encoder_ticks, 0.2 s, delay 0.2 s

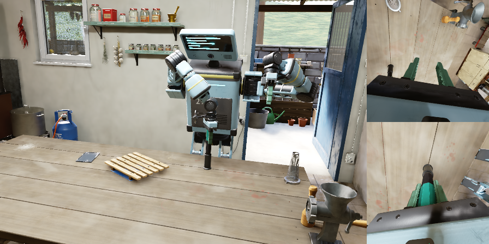R joints 140 -10 -132 107 -61 41 153, 351 34 170, 0 -1 -100, -90 -44 1, 30. L joints 107 63 -53 117 -94 107 140, 457 330 441, 42 0 -91, 91 0 42, 44. Torso joints 469. Base. Camera 1877 246 691, -94 -22 -26, -24 97 3
3642,1939,541,3263,1358,2513,3794,30,3264,2764,1442,3384,973,3261,3640,44,469,0,0,2048

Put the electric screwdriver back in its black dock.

3646,1938,538,3269,1351,2501,3802,51,3264,2764,1442,3384,973,3261,3640,44,469,0,0,2048
